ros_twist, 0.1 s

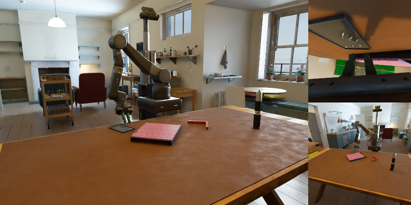R 242 -387 46, 80 -14 -58, 4 98 -19, 19. Base. Camera 1463 -921 415, -84 51 -19, 52 85 -1

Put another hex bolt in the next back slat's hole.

twist: {linear: {x: -0.011, y: 0.008, z: -0.015}, angular: {x: 0.45, y: -0.14, z: -0.51}}
gripper: {position: 0.019}
cmd_vel: {linear: {x: 0.000, y: 0.000}, angular: {z: 0.00}}
